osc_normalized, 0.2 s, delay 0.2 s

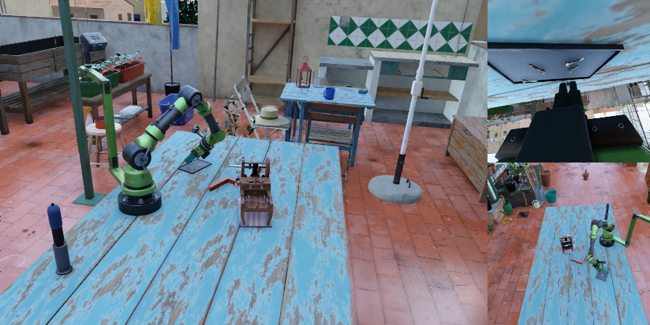R 336 241 35, -45 54 -71, -78 -63 0, 6. Camera -461 -1364 811, 53 75 -40, 83 -56 4

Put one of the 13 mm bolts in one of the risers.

[0.099, -0.172, 0.193, -0.074, -0.113, 0.025, 1.00]
